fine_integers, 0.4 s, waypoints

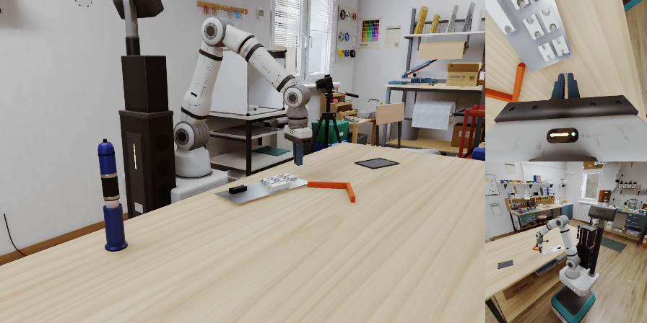R 146 -438 820, 7 -2 -100, 49 87 2, 6. Base. Camera -945 -1079 1147, 75 61 -25, 63 -78 0
14637,-43832,82013,7754,29739,-30,591,0,0,0

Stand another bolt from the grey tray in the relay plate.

11166,-42455,80844,8230,30329,-55,4,-2,0,0
